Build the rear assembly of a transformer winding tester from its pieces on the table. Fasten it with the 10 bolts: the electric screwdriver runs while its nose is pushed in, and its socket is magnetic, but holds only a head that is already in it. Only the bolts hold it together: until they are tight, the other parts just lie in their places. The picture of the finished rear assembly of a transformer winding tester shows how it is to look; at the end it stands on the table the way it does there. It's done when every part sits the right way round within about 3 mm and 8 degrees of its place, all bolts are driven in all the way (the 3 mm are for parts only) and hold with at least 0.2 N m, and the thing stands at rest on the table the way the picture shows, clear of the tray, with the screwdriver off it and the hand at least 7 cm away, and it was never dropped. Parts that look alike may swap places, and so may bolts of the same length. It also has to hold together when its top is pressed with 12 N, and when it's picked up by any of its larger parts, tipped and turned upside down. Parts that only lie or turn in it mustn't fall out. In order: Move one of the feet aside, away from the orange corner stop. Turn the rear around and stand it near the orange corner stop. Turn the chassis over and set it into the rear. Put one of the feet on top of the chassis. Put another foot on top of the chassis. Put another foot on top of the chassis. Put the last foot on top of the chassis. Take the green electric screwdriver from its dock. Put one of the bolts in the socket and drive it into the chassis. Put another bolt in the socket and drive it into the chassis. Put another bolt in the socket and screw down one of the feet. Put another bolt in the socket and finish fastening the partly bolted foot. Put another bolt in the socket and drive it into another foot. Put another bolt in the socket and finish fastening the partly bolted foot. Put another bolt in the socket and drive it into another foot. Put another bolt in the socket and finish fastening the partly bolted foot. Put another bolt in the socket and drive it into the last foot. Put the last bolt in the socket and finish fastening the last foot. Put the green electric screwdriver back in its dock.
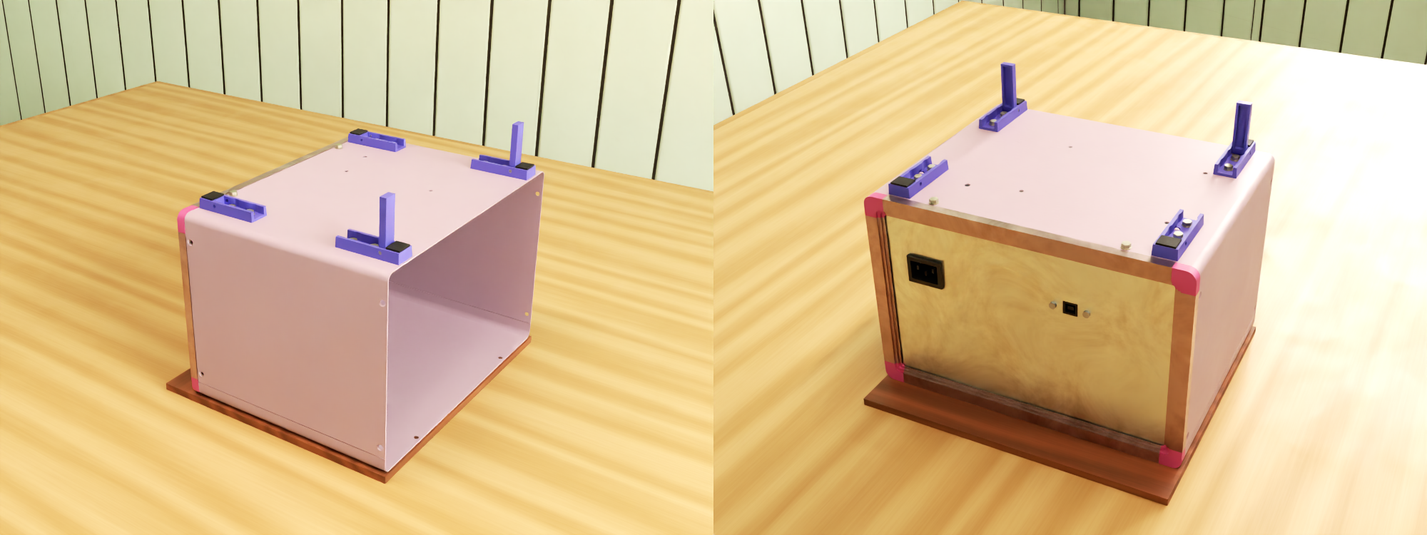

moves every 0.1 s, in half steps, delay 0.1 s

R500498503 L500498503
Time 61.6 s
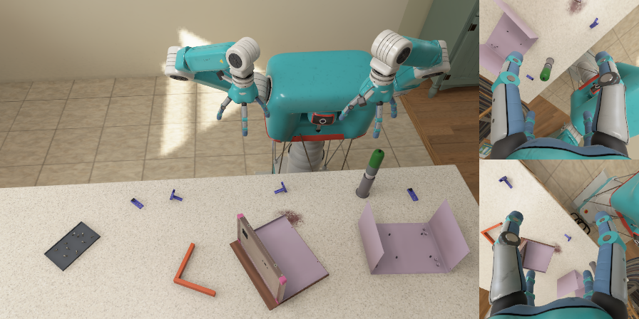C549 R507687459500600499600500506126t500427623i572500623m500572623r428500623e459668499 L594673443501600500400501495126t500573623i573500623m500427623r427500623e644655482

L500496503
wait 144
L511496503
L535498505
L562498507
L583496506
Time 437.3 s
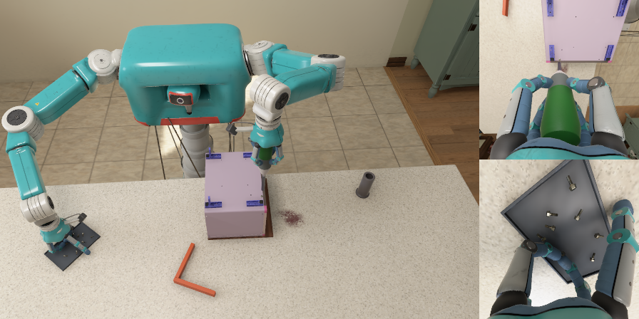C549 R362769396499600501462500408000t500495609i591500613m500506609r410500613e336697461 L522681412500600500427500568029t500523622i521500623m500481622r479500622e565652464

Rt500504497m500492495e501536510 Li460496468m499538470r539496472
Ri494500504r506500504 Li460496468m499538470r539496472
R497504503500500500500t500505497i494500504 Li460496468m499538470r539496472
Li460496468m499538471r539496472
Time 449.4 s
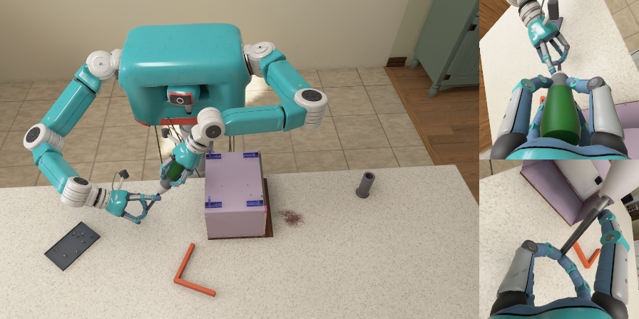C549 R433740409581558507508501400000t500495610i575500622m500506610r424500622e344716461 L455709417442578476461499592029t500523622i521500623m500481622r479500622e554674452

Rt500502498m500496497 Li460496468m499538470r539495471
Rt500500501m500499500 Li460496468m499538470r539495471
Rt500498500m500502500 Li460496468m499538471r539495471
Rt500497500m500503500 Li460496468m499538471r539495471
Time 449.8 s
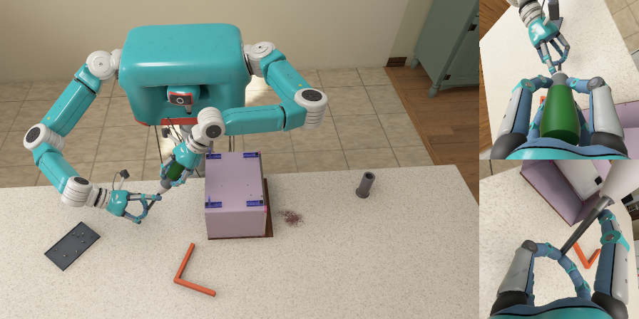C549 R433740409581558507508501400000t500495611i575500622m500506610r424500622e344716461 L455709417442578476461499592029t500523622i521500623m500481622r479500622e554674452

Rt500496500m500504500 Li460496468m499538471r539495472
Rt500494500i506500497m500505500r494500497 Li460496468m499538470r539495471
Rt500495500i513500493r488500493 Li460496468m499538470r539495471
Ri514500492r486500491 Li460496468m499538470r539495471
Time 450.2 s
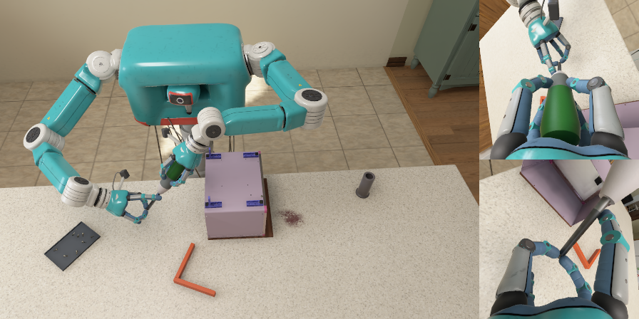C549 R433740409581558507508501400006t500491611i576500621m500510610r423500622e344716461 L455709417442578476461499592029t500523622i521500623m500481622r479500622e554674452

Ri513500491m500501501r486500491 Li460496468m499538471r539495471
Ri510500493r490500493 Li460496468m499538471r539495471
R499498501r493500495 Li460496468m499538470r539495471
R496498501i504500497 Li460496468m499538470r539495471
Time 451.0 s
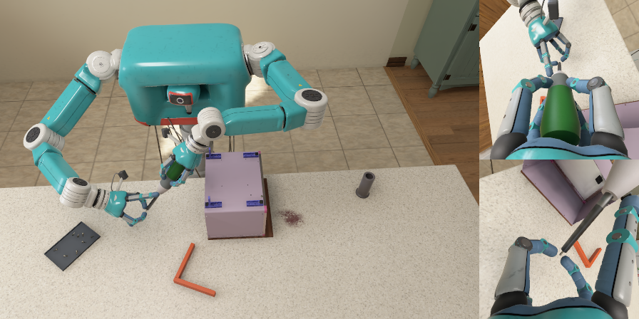C549 R432741408581558507508501400012t500487611i596500609m500512611r405500610e344716462 L455709417442577476461499592029t500523622i521500623m500481622r479500622e554674452

R489504500 Li460495468m499538470r539495471
R496500501 Li460495468m499538471r539495471
Li460495468m499538471r539495471
Li460495468m499538471r539495471
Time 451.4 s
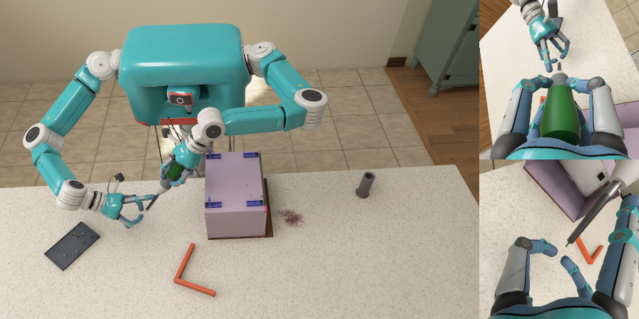C549 R429742408581558507508501400012t500487611i596500608m500512611r406500610e343717463 L455709417442577476461499592029t500523622i521500623m500481622r479500622e554674452

Li460495468m499538470r539495471
Li460495468m499538470r539495471
Li460495468m499538471r539495471
Li460495468m499538471r539495471
Li460495468m499538471r539495471
Li460495468m499538470r539495471
Li460495468m499538470r539495471
Li460495468m499538471r539495471
Li460495468m499538471r539495471
Li460495468m499538471r539495471
Li460495468m499538470r539495471
Li460495468m499538470r539495471
Li460495468m499538471r539495471
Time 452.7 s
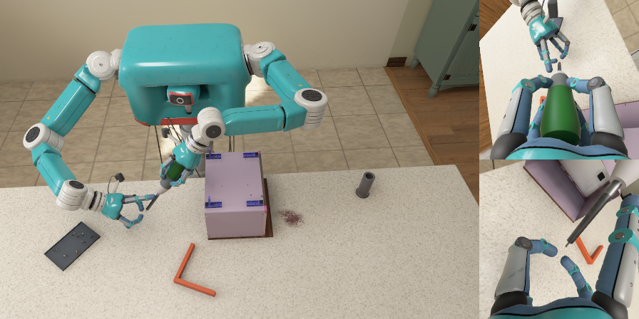C549 R429742408581558507508501400012t500487611i596500608m500512611r406500610e343717463 L455709417442577476461499592029t500523622i521500623m500481622r479500622e554674452

Li460495468m499538471r539495471
Li460495468m499538471r539495471
Li460495468m499538470r539495471
Li460495468m499538470r539495471
Li460495468m499538471r539495471
Li460495468m499538471r539495471
Li460495469m499538471r539495471
Li460495469m499538471r539495471
Li460495469m499538471r539495471
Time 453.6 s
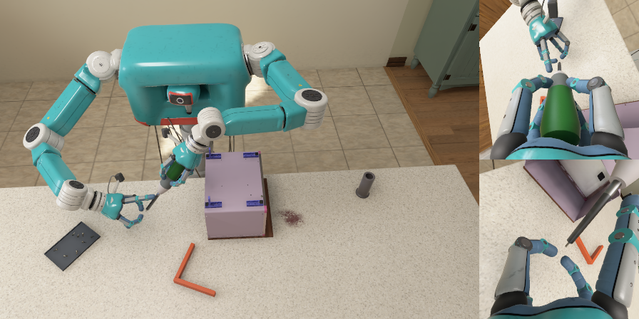C549 R429742408581558507508501400012t500487611i596500608m500512611r406500610e343717463 L455709417442577476461499592029t500523622i521500623m500481622r479500622e554674452

Li460495468m499538470r539495471
Li460495468m499538470r539495471
Li460495468m499538471r539495471
Rm500499500r498500498 Li460495468m499538471r539495471
R487488501499500501500t500501500m500497499 L514486506501498499500i460495468m499538471r539495471
R470476498494498503500t500503498i497500502m500494496r500500499 L534472509504498499500i460495469m499538471r539495471
R465470498483490505500t500506497i495500504m500491494r503500502 L555454516509496497500i460495468m499538470r539495471
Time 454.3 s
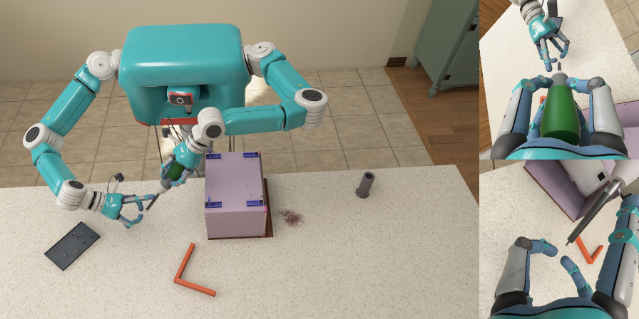C549 R428742408581558507508501400011t500487611i596500608m500512611r406500610e342716463 L456709417442578476461499592029t500523622i521500623m500481622r479500622e555674452

R469476499469478508500t500500501i501500499m500501501r497500497 L573442524510492496500i460495468m499538470r539495471
R473484498460470511500r494500495 L583438528511492495500i460495468m499538470r539495471
R472488497459466512500 L584444530514492495500i460495468m499538471r539495471
R470492495460464514500t500499501i501500499 L584448530513492496500i460495468m499538471r539495471e554470545
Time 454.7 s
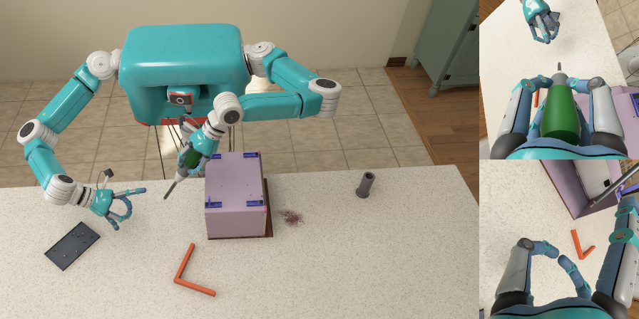C549 R421738407577564506522482404005t500490610i595500609m500508610r408500612e339713463 L470698421445581479456494590029t500523622i521500623m500481622r479500622e566668458

R470496492460464514500r498500498 L584448530511492495500i460495468m499538470r539495471
R468500492460464514500 L584448530511494495500i460495468m499538470r539495471
R465504492462462512500 L583452531511494495500i460495468m499538470r539495471
R463504488464460512500 L584456530511492495500i460495469m499538471r539495471
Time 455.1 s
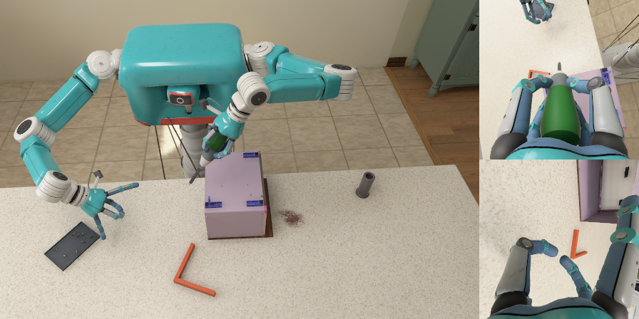C549 R414737405569573505549459423009t500489611i596500609m500511611r404500609e339710463 L489688428449585484451487586029t500523622i521500623m500481622r479500622e577662468

R465504487466460514500e497482494 L586460531510492496500i460495469m499538471r539495471
R463506488466460514500 L590462533510492496500i460495468m499538470r539495471e543484562
R462510489466458514500 L594466534510492493500i460495468m499538470r539495471
R462512489469456514500 L594466534511492492500i460495468m498538470r539495471
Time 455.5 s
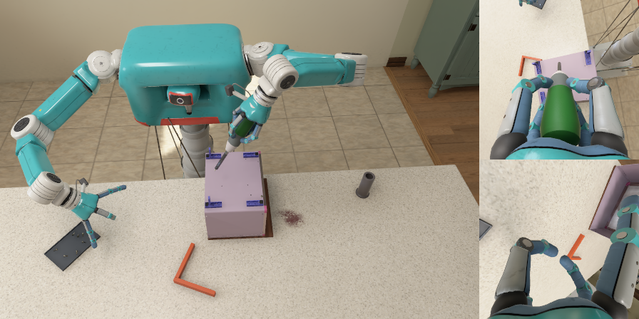C549 R406740402560580504572448454009t500489611i596500608m500511611r405500610e338707462 L507681434453587487446483582029t500523622i521500623m500481622r479500622e586659481

R462514487469456514500 L593472535514490492500i460495468m498538471r539495471
R462516484471456514500 L586486534516488490500i460495468m498538471r539495471
R461516485471454514500 L579506532517486489500i460495469m498538471r539495471
R462516484474454514500 L555526525516486490500i460495469m498538471r539495471
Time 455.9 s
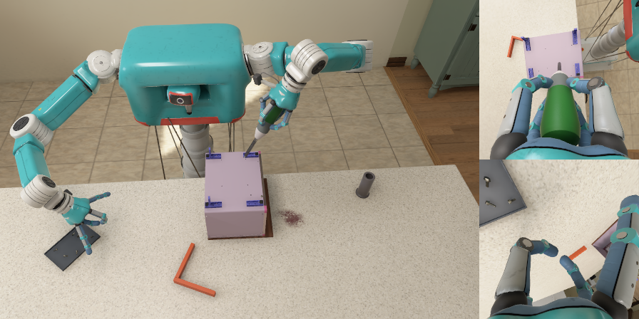C549 R398744399551586504586450492009t500489611i596500608m500511611r405500610e339705461 L527676441459591493439479576029t500523622i521500623m500481622r479500622e593658493

R465514484474454514500 L524542513511488492500i460495469m498538471r539495471
R465516484476452515500 L501544504507492493500i460495469m498538471r539495471e504504504
R462518484477450514500 L491536503504498496500i460495468m498538471r539495471
R463518485479450515500 L494518503i460495469m498538471r539495471
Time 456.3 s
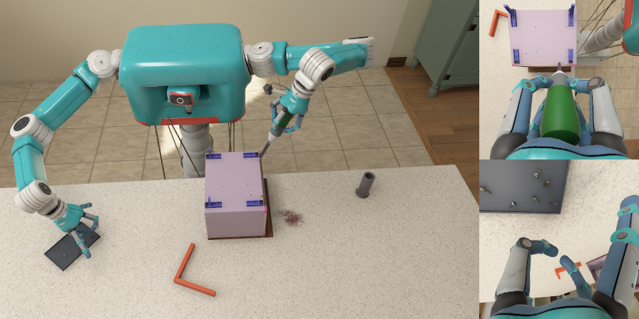C549 R389748395540592503587461531009t500489611i596500608m500511611r405500610e340704460 L534685445465594498431476568029t500523622i521500623m500481622r479500622e596659498

R465518487481450515500 L497504503i460495469m498538471r539495471
R468516484481450515500 Li460495469m498538471r539495471
R469516485483450514500 L499494501i460495469m498538471r539495471
R469516485486450514500 Li460495469m498538471r539495471
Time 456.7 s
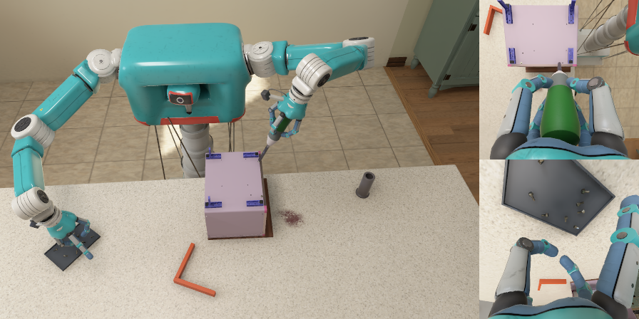C549 R381753391529596502571477566009t500489611i596500608m500511611r405500610e342703458 L533688445466594499431476568029t500523622i521500623m500481622r479500622e596659498

R469514485487448515500 Li460495469m498538471r539495471
R471512487487448515500 L500494503i460495469m498538471r539495471
R472512491488448514500 Li460495469m498538471r539495471
R476510493490448515500 Li460495469m498538471r539495471
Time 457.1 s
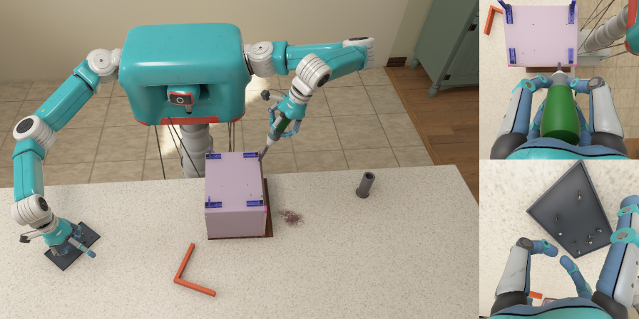C549 R375757388519598502547489588009t500489611i596500608m500511611r405500610e344702456 L533688445466594498431476568029t500523622i521500623m500481622r479500622e596659498

R482508493493450515500 Li460495469m498538471r539495471
R486506494496456513500 Li460495469m498538471r539495471
R486504497497462511500 Li460495469m498538471r539495471
R487500498497470508500 Li460495469m498538471r539495471
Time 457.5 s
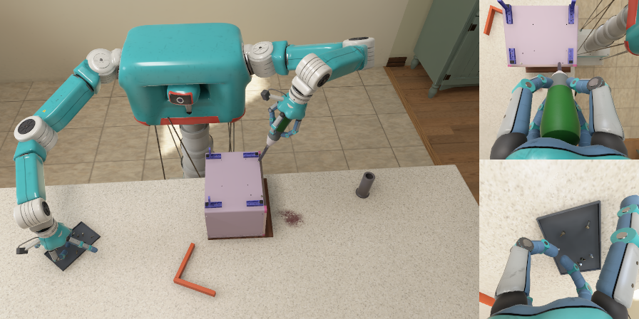C549 R370760386507600501508498600009t500489611i596500608m500511611r405500610e346702455 L533688445466594498431476568029t500523622i521500623m500481622r479500622e596659498

R493498498498476507500 Li460495469m498538471r539495471
R496498501499484504500 Li460495469m498538471r539495471
Li460495469m498538471r539495471
Li460495469m498538471r539495471
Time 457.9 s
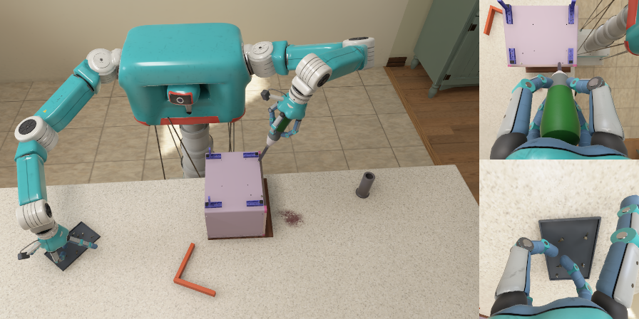C549 R368760385502600501489499599009t500489611i596500608m500511611r405500610e347701454 L533688445466594498431476568029t500523622i521500623m500481622r479500622e596659498

Li460495469m498538471r539495471
Li460495469m498538471r539495471
Li460495469m498538471r539495471
Li460495469m498538471r539495471
Li460495469m498538471r539495471
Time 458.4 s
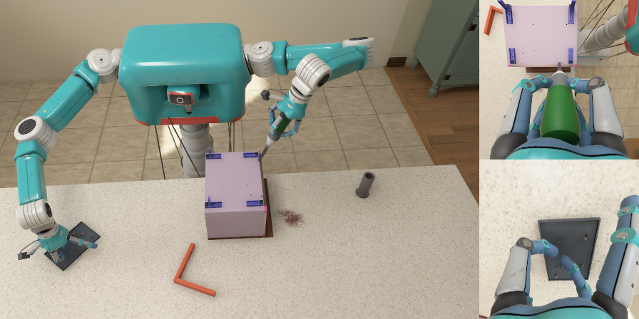C549 R368761385502600501489500599009t500489611i596500608m500511611r405500610e346701454 L533688445466594498431476568029t500523622i521500623m500481622r479500622e596659498

Li460495469m498538471r539495471
Li460495469m498538471r539495471
Li460495469m498538471r539495471
Li460495469m498538471r539495471
Li460495469m498538471r539495471
Li460495469m498538471r539495471
Li460495469m498538471r539495471
Li460495469m498538471r539495471
Li460495469m498538471r539495471
Li460495469m498538471r539495471
Li460495469m498538471r539495471
Li460495469m498538471r539495471
Li460495469m498538471r539495471
Li460495469m498538471r539495471
L501496507i460495469m498538471r539495471
L500500511i460495469m498538471r539495471
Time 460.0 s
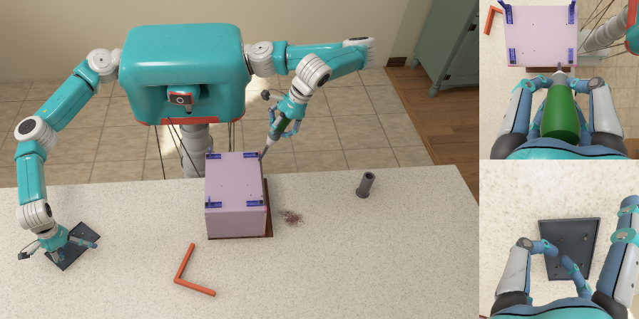C549 R368761385502600501489500599009t500489611i596500608m500511611r405500610e346701454 L533688445466594498431476568029t500523622i521500623m500481622r479500622e596659498

L500500514i460495469m498538471r539495471
L501500513i460495469m498538471r539495471
L501500510i460495469m498538471r539495471
L501502507i460495469m498538471r539495471
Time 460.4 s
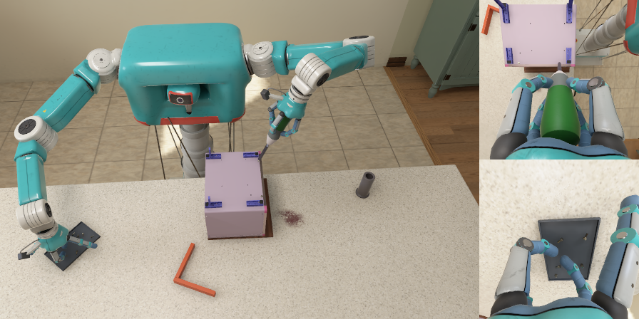C549 R368761385502600501489500599009t500489611i596500608m500511611r405500610e346701454 L533689447466594498431476568029t500523622i521500623m500481622r479500622e597659500

L501500504i460495469m498538471r539495471
L500498503i460495469m498538471r539495471
L500498503i460495469m498538471r539495471
L501498501i460495469m498538471r539495471
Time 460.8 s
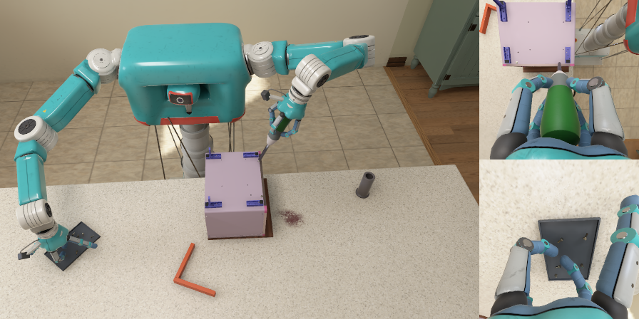C549 R368761385502600501489500599009t500489611i596500608m500511611r405500610e346701454 L534690448466594498431476568029t500523622i521500623m500481622r479500622e597660501

L501498501t500476487i460495469m498538471r539495471
L499498501i460495469m498538471r539495471
Li460495468m498538470r539495470
L500496503i460495468m498538470r539495470
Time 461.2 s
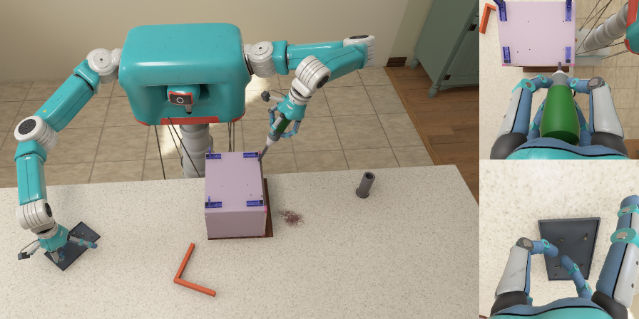C549 R368761385502600501489500599009t500489611i596500608m500511611r405500610e346701454 L534691447466594498431476568029t500523622i521500623m500481622r479500622e597660501

L500498503i460495469m498538471r539495471
Li460495469m498538471r539495471
L500496503i460495469m498538471r539495471
Li460495469m498538471r539495471
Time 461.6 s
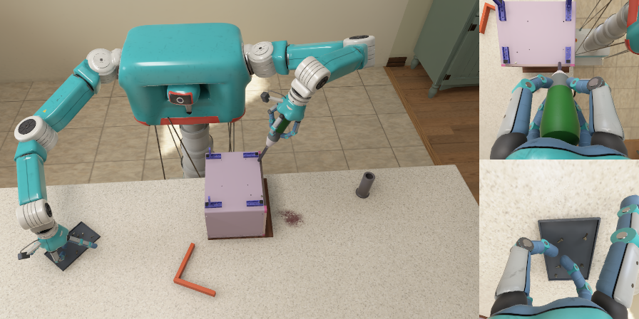C549 R368761385502600501489500599009t500489611i596500608m500511611r405500610e346701454 L533692448466594498431476568029t500523622i521500623m500481622r479500622e597660501

Li460495469m498538471r539495471
Li460495469m498538471r539495471
Li460495469m498538471r539495471
Li460495469m498538471r539495471
Li460495469m498538471r539495471
Li460495469m498538471r539495471
Li460495469m498538471r539495471
L500494503i460495469m498538471r539495471
L501494504i460495469m498538471r539495471
Li460495469m498538471r539495471
L503492503i460495469m498538471r539495471
L504492501i460495469m498538471r539495471
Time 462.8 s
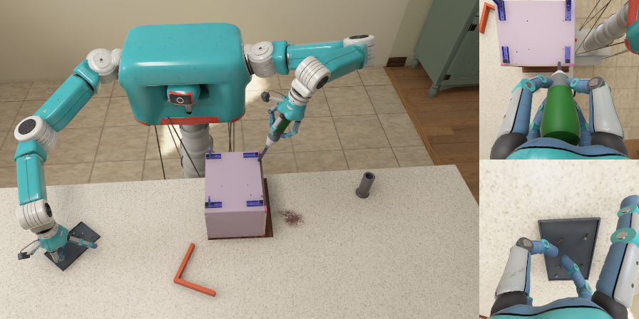C549 R368761385502600501489500599009t500489611i596500608m500511611r405500610e346701454 L534692448466594498431476568029t500523622i521500623m500481622r479500622e597660501

L506494500i460495468m498538470r539495470
Li460495468m498538470r539495470
Li460495468m498538470r539495470
L484492501500500489500i460495469m498538471r539495471
